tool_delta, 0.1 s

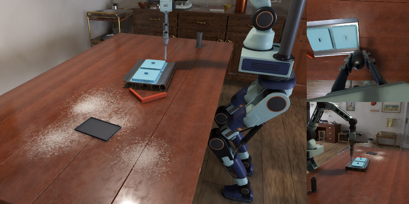R 68 348 1385, 2 100 1, 5 -1 100, 36. Base. Camera 554, 0 49 87, 100 0 0

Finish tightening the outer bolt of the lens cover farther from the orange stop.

R495500503500500500490 B500500500
